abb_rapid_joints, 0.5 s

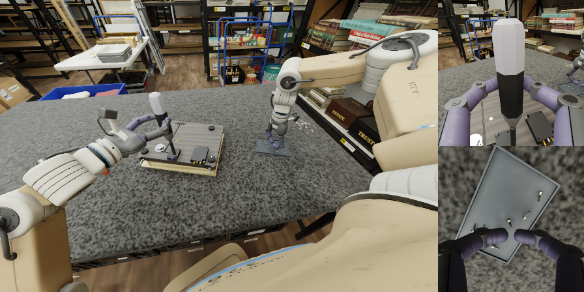R joints 119 55 -133 92 -73 11 -43, 385 -476 790, -4 -7 -100, -97 24 2, 6, tips 0 -11 130, 0 11 130. L joints 36 -6 -16 110 -56 -41 134, 487 -68 1009, 56 -82 -10, -82 -57 1, 25, tips 0 21 145, 0 -21 146. Torso joints 385. Base. Head -29 46. Camera 105 -42 1255, 61 -34 -72, -49 -87 0
T_ROB_R: MoveAbsJ [119.3,55.0,-132.7,91.9,-72.5,11.3,-42.9], vmax, fine, tool0;
T_ROB_R: g_MoveTo 6.0;
T_ROB_R: Set_thumb [0.0,-11.5,129.9];
T_ROB_R: Set_index [0.0,11.1,130.4];
T_ROB_L: MoveAbsJ [35.7,-6.4,-15.7,109.9,-56.3,-41.0,134.4], vmax, fine, tool0;
T_ROB_L: g_MoveTo 25.0;
T_ROB_L: Set_thumb [0.0,21.0,145.1];
T_ROB_L: Set_index [0.0,-20.6,146.1];
Set_torso [384.6];
Set_base [0.0,0.0,0.0];
Set_head [-29.4,45.6];

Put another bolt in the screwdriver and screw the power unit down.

T_ROB_R: MoveAbsJ [117.7,55.1,-132.6,91.8,-71.2,10.2,-42.5], vmax, fine, tool0;
T_ROB_R: Set_thumb [0.0,-11.3,129.9];
T_ROB_R: Set_index [0.0,11.2,130.4];
T_ROB_L: g_MoveTo 10.0;
T_ROB_L: Set_thumb [0.0,-8.0,131.3];
T_ROB_L: Set_index [0.0,23.2,119.1];
